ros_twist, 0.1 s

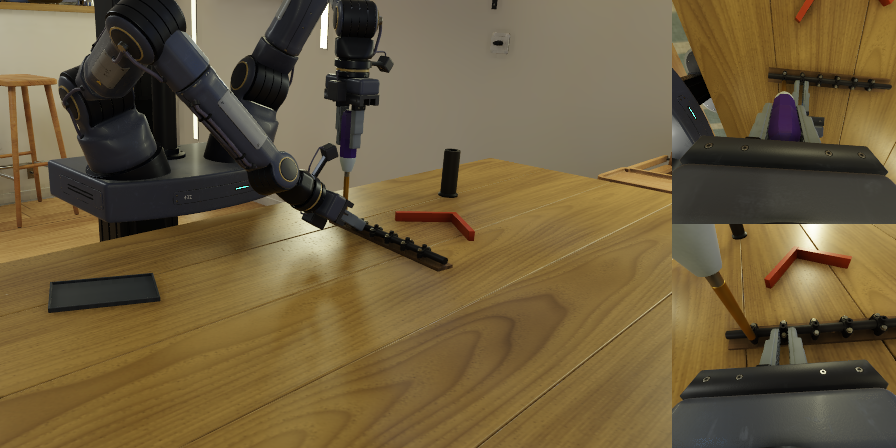R 471 107 23, 14 84 -53, 99 -16 0, 11. L 430 119 177, -1 0 -100, 99 -16 -1, 31. Base. Camera 1265 -798 397, -65 70 -30, 72 69 5

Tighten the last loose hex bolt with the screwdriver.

right_twist: {linear: {x: 0.000, y: 0.000, z: 0.000}, angular: {x: 0.00, y: 0.00, z: 0.00}}
right_gripper: {position: 0.008}
left_twist: {linear: {x: 0.000, y: 0.000, z: 0.000}, angular: {x: 0.00, y: 0.00, z: 0.00}}
left_gripper: {position: 0.000}
cmd_vel: {linear: {x: 0.000, y: 0.000}, angular: {z: 0.00}}
